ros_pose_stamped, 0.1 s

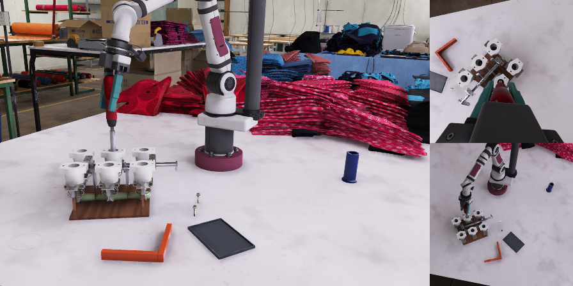R 386 -160 262, 25 -9 -96, -32 -95 1, 35. Camera 1215 547 495, -87 -40 -30, -43 90 3
pose: {position: {x: 0.3860, y: -0.1595, z: 0.2621}, orientation: {x: 0.978, y: -0.163, z: 0.130, w: 0.024}}
gripper: {position: 0.0346}

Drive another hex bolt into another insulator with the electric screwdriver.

pose: {position: {x: 0.3856, y: -0.1597, z: 0.2607}, orientation: {x: 0.978, y: -0.163, z: 0.131, w: 0.024}}
gripper: {position: 0.0247}
